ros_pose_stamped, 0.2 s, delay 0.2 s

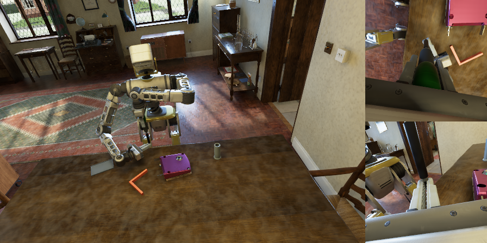R 314 -56 111, -55 84 -2, 84 55 -1, 5. L 310 -51 285, 0 0 -100, 100 -9 0, 34. Base. Camera 1372 162 987, -82 2 -57, 10 99 -11
right_pose: {position: {x: 0.3141, y: -0.0561, z: 0.1106}, orientation: {x: -0.343, y: -0.628, z: -0.331, w: 0.615}}
right_gripper: {position: 0.0049}
left_pose: {position: {x: 0.3104, y: -0.0508, z: 0.2854}, orientation: {x: -0.738, y: -0.675, z: -0.001, w: 0.002}}
left_gripper: {position: 0.0341}
base: {forward: 0.0000, left: 0.0000, turn_left: 0.000}

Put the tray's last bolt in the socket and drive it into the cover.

right_pose: {position: {x: 0.3149, y: -0.0553, z: 0.1122}, orientation: {x: -0.342, y: -0.628, z: -0.331, w: 0.616}}
right_gripper: {position: 0.0000}
left_pose: {position: {x: 0.3104, y: -0.0504, z: 0.2852}, orientation: {x: -0.738, y: -0.675, z: -0.003, w: 0.001}}
left_gripper: {position: 0.0242}
base: {forward: 0.0001, left: 0.0000, turn_left: 0.000}
